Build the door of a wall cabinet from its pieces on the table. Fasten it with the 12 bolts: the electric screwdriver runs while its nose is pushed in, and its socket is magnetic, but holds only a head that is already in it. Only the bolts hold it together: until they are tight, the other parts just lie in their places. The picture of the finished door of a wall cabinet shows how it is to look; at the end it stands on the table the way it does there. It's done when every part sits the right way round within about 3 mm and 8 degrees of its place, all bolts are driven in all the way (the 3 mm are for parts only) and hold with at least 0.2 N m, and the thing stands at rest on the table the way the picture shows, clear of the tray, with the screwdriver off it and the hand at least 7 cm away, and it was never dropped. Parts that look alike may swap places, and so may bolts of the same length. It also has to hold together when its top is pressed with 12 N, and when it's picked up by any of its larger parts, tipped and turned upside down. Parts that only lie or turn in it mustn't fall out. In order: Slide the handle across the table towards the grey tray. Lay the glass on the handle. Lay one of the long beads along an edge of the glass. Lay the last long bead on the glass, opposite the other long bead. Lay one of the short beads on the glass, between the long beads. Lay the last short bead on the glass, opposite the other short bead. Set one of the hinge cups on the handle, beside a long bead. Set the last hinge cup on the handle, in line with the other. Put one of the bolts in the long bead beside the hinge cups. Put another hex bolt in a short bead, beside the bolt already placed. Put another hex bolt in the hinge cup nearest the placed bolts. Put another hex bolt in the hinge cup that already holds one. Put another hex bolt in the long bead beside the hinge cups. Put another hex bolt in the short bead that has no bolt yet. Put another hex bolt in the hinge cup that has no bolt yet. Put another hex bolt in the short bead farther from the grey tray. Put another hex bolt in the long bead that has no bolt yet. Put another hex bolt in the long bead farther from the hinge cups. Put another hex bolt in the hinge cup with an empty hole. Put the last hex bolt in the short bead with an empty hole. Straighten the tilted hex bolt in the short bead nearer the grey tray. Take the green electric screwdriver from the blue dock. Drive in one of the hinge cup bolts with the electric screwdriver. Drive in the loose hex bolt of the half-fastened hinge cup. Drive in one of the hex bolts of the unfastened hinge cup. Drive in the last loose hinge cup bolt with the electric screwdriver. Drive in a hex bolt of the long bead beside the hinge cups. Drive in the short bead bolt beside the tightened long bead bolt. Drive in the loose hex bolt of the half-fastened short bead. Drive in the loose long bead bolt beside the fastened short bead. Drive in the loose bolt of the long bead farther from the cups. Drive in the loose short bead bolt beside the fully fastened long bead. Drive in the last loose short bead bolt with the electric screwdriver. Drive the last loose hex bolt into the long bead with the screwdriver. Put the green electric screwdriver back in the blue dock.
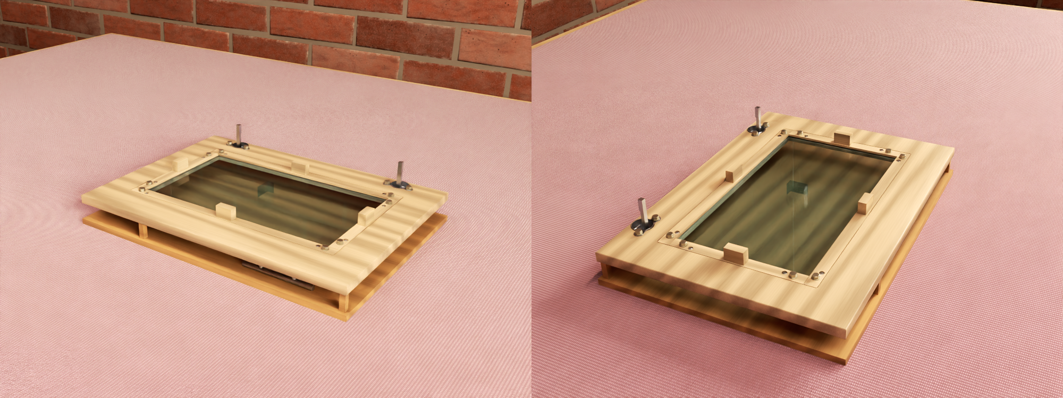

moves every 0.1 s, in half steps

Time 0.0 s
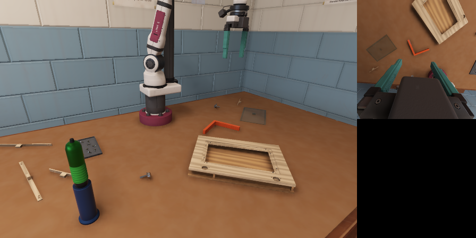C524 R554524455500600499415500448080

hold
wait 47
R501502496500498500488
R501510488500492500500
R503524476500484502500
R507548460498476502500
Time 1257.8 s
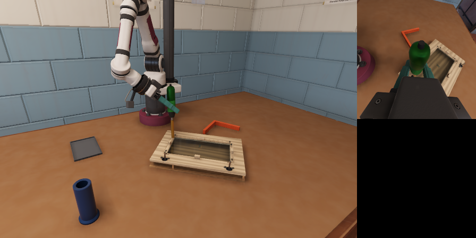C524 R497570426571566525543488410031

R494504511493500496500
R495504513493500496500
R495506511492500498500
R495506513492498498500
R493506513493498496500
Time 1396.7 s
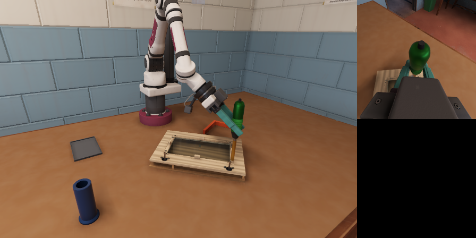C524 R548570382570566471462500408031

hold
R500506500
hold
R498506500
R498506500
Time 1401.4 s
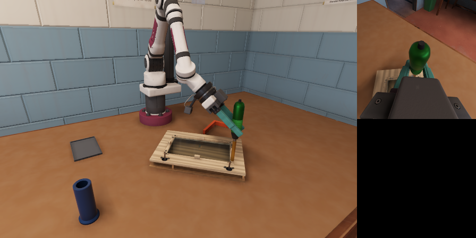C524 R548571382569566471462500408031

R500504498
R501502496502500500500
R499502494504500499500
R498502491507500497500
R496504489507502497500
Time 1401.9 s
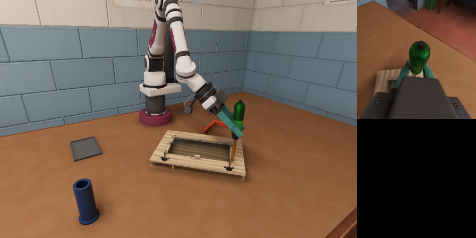C524 R548570382570567473462502407031

R496504489507502497500
R496504489507502495500
R497504487507500495500
R497502487509500496500
R495504487509502496500
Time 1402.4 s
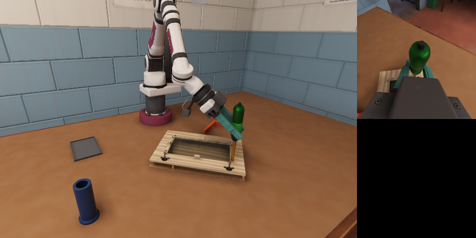C524 R547571379573566480463514408031

R497506487507502495500
R497506487507500497500
R495504487507502495500
R495504487507502495500
R497506487509502498500
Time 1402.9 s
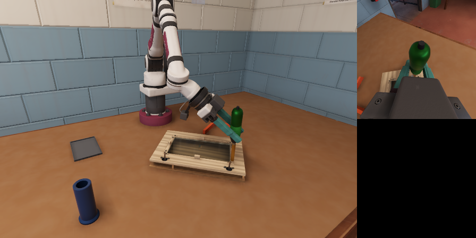C524 R546571376575564487463525410031

R496508489507500497500
R496506489507500495500
R497506487507500497500
R496506489507502497500
R496506491505502497500
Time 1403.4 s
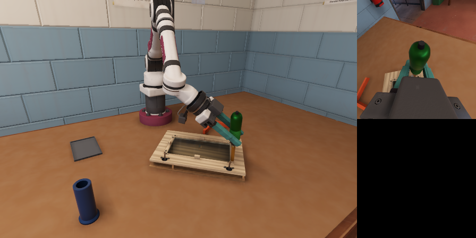C524 R545572374578563493464534413031

R497506493504500499500
R499506496502500498500
hold
R500504498
R500502498
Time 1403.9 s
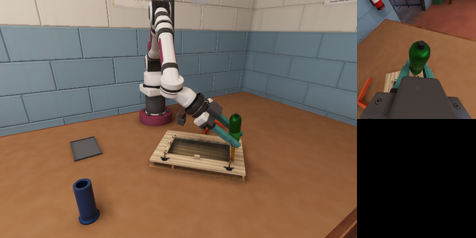C524 R544572372579561495465538415031

hold
R500500500
hold
R500500498500500500500
R500500498
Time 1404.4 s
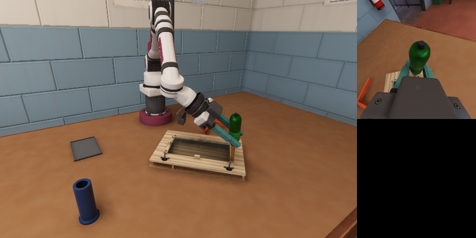C524 R544572372579561495465538415031

R500498498
R500496498
R498492498
R498490498
hold
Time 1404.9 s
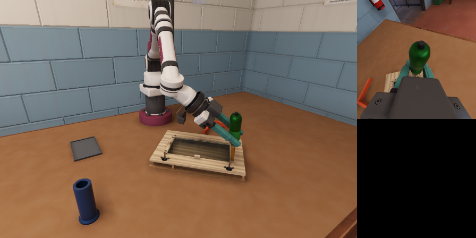C524 R544571372579561495465538415031

hold
hold
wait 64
R500492500496500499500
R497480503492502498500
R498474510484504497500
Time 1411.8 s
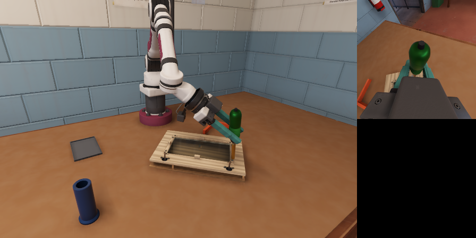C524 R544568372579560491464535413031

R498476520472504498500
R497480530463502502500
R497484532459502507500
R496490528465502511500
R495494521473500510500
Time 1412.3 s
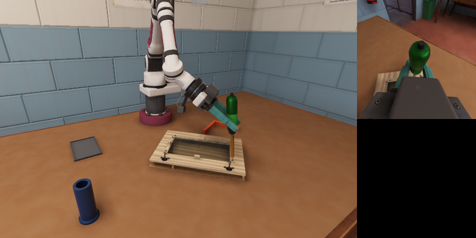C524 R543564379576558470461504408031

R497502514484498509500
R499508506493498505500
R500508502
hold
hold
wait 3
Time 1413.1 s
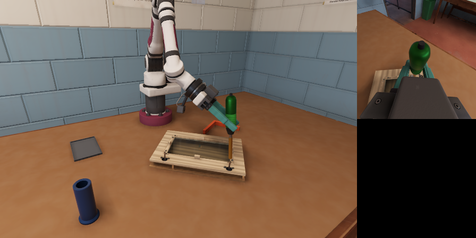C524 R543565381575558468461498408031

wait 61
R500500500
R500504498
R498510498
R498510500
R500508500
R502508500
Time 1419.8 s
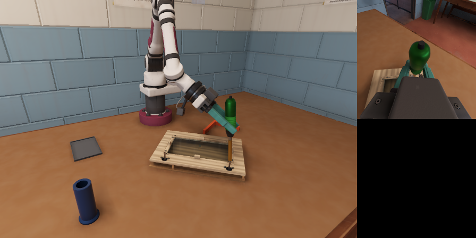C524 R543567380575558468461498408031

hold
R500502500
R500502500
R500502500
R500502500
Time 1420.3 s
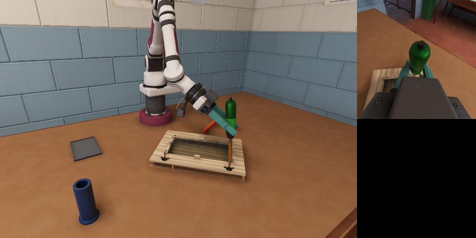C524 R543569380575558468461498408031

R500502500
R500502500
R500504500
hold
R502504500
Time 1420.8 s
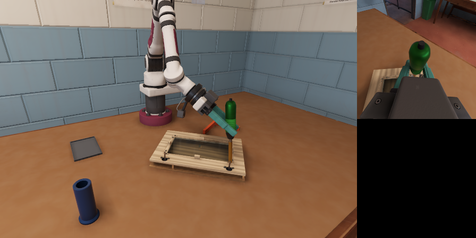C524 R543569380575558468462498408031

hold
hold
R500504498
R500502500
R500500500
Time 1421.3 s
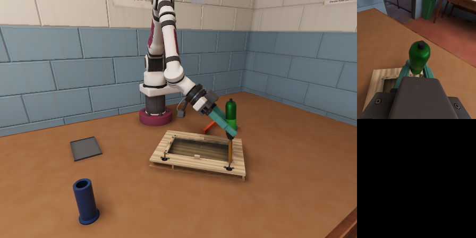C524 R544569380575558468462498408031

R502500500500500502500
R505500497503500505500
R507502495505500507500
R507502495505500507500
R507502495505500507500
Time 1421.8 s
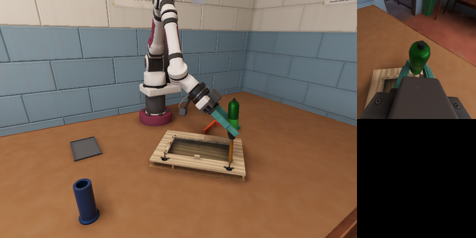C524 R545569379572562469462499408031

R509502496504500509500
R509502496504500509500
R505500495
hold
R500500498
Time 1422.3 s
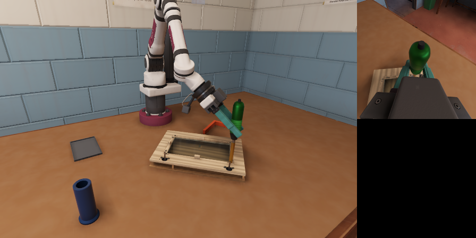C524 R546569378569567472462500407031

hold
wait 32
R500502500
hold
R500504500
hold
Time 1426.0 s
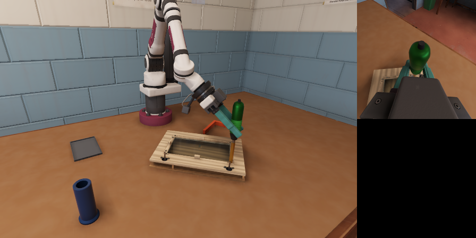C524 R546569378569567471462500408031

R500506500
hold
hold
R500506498
hold
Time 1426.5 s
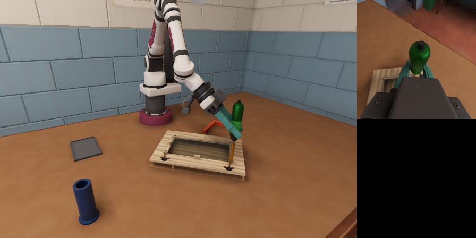C524 R546570378569567472462500408031

hold
hold
hold
hold
hold
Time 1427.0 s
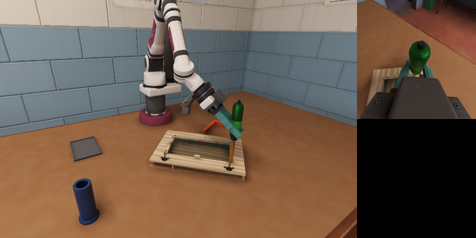C524 R546570378569567472462500407031

hold
hold
hold
hold
hold
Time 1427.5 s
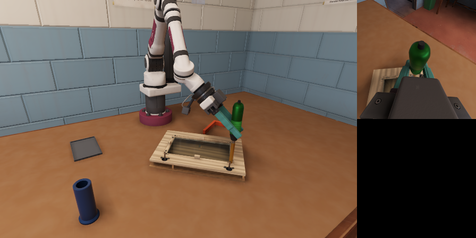C524 R546570378569567472462500408031

hold
hold
hold
hold
hold
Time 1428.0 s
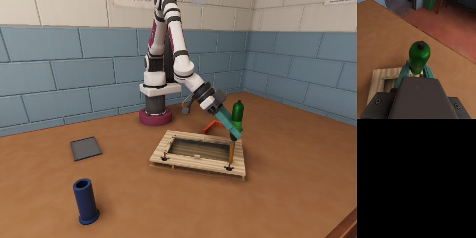C524 R546570378569567472462500408031

hold
hold
hold
hold
hold
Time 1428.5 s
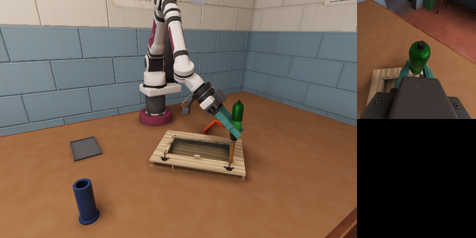C524 R546570378569567472462500408031

hold
hold
hold
hold
hold
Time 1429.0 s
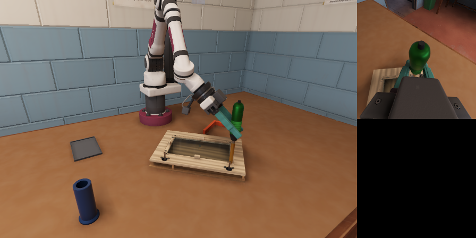C524 R546570378569567472462500408031

hold
hold
hold
hold
hold
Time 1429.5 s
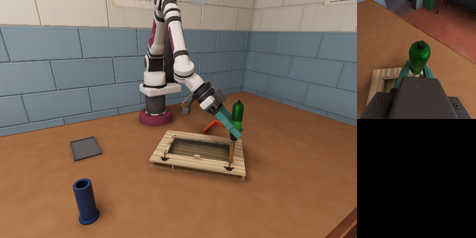C524 R546570378569567472462500408031

hold
hold
hold
hold
R500506500
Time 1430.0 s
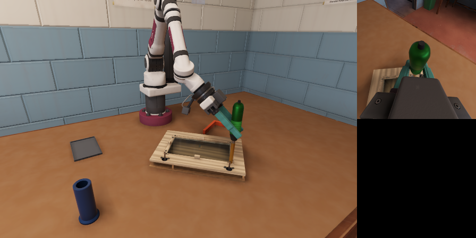C524 R546570378569567472462500408031

hold
R500506498
hold
hold
hold
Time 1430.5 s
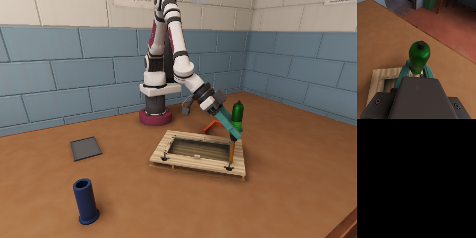C524 R546570378569567472462500408031

hold
R500506500
hold
hold
hold
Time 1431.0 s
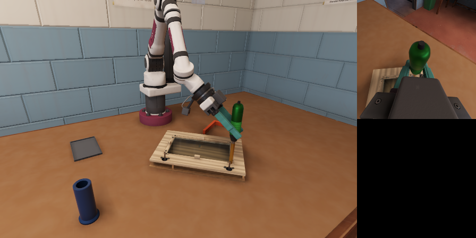C524 R546571378569567472462500407031

hold
hold
hold
hold
hold
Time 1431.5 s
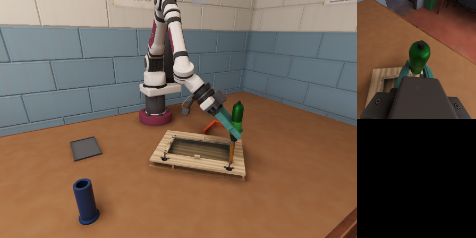C524 R546571379569567472463500407031

hold
R500506498500502502500
hold
hold
hold
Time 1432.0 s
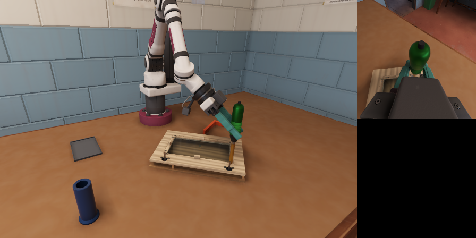C524 R546571378569567472462500408031

hold
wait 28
R500504500
R502502500
R503502503498500502500
R503502505496500501500
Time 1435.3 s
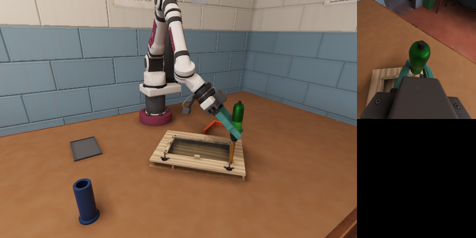C524 R547571379568567471462499408031

R503502507496500501500
R504502509493500503500
R506504510493500503500
R506504511493498503500
R506504511491498502500
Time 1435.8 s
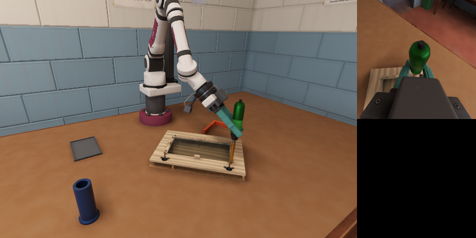C524 R547570381566567466462491408031

R506504511491500502500
R508504512491500504500
R508504512491498504500
R506504511491498502500
R506504511491498502500
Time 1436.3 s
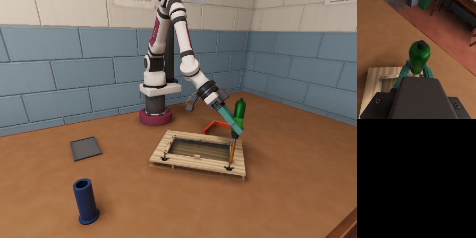C524 R549571383563566459462480410031

R506506511491498504500
R506506511491498504500
R504506511491500502500
R506506511491500502500
R505506513491498504500
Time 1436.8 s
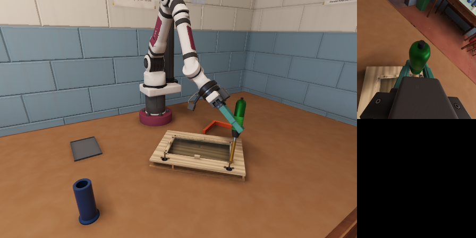C524 R550571386560564452463470412031

R506508511491498504500
R502508509493498503500
R503506507495498503500
R503506505495500503500
R501506504
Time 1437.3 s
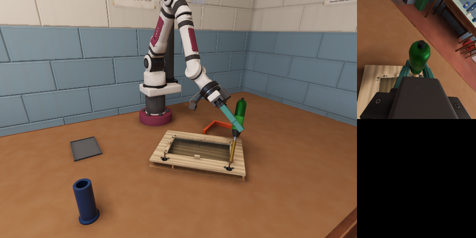C524 R551572388558562448464462415031

hold
R500504500
R500502500500500500500
hold
R500500500
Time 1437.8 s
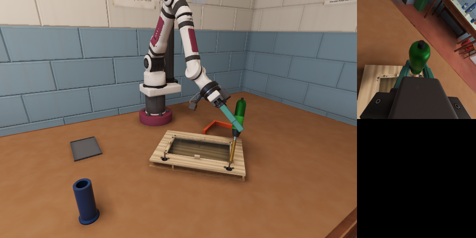C524 R551572388558562447464461415031

R500500500
R500500500
R500498500
R502496502
R502492502
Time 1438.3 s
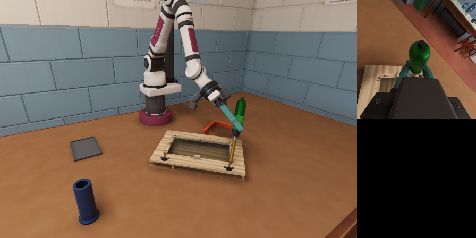C524 R551571389558562447465461415031

R502490502
hold
hold
hold
hold
hold
hold
R500498502
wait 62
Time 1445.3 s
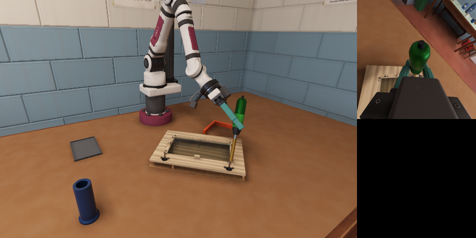C524 R551570389558562447465461415031

R495490505500498500500
R485480511500494498500
R466478523499488496500
R449480538499480494500
R434484551504476491500
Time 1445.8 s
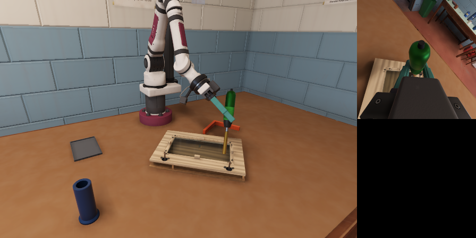C524 R543566396566559454473462412031

R424490559509474488500
R419492562515472487500
R417494562519470488500
R417496560523466491500
R421496561524462493500
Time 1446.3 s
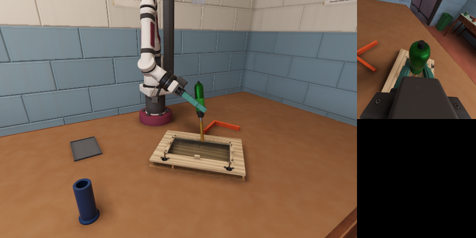C524 R521563412581555483494478403031

R426498556523458499500
R432500551519454506500
R441500544514452511500
R451500538509452514500
R459504530506456518500
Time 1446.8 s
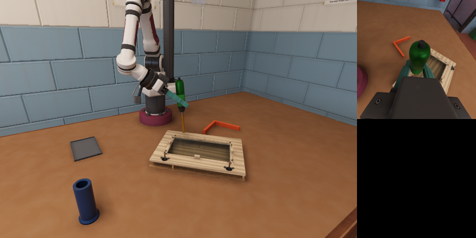C524 R505563424576561523535492407031

R466506525506460518500
R475508519505468513500
R483506513504476511500
R490508508
R497512503502496502500
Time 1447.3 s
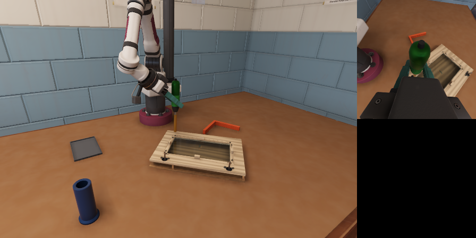C524 R500565428563567540554499416031

R500510502500498500500
hold
hold
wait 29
R500504500
R500508500
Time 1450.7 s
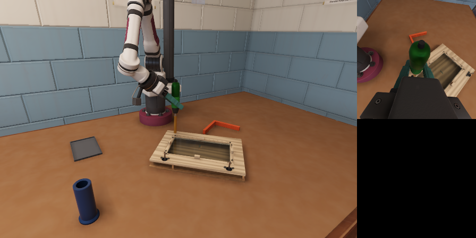C524 R500567428562567540555499417031

R500510500
R500510500
R500508500
R500506500
R500504498
